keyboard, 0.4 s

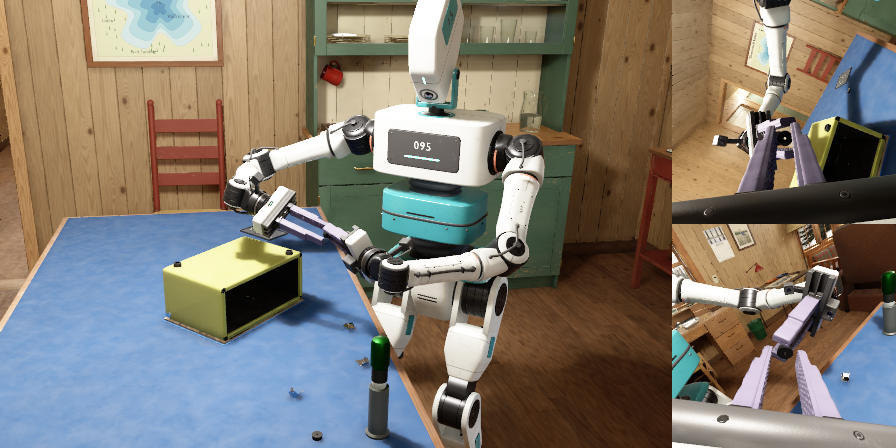R -24 568 1571, 87 26 -42, -50 48 -72, 32. L -4 561 1556, -51 -5 86, 41 86 30, 20. Base. Camera 829, 0 33 95, 100 -1 0

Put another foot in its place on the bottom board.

R> a26 r8 w13 L> d3 r1 s6 x6
